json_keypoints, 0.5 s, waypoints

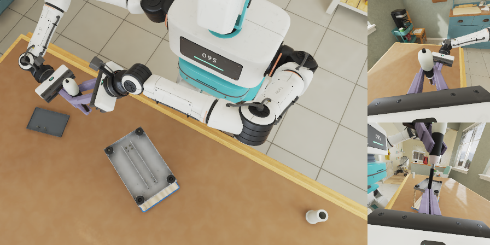R 428 -304 220, 17 98 -12, 98 -17 1, 2. L 428 -294 352, 28 -74 -61, -94 -35 -1, 29. Base. Camera 624 176 1220, -30 -16 -94, -49 87 0
{"right": {"points": [406.8, -421.1, 234.8, 417.0, -302.0, 220.1, 438.2, -305.7, 220.2]}, "left": {"points": [394.7, -205.0, 425.7, 405.3, -302.1, 351.8, 451.2, -285.2, 352.4]}, "base": [0.0, 0.0, 0.000]}

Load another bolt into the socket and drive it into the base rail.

{"right": {"points": [406.9, -420.4, 231.8, 417.3, -301.3, 217.1, 437.0, -304.7, 217.1]}, "left": {"points": [393.9, -205.1, 422.6, 418.0, -297.0, 348.6, 436.7, -290.1, 348.8]}, "base": [-0.6, 0.0, 0.000]}
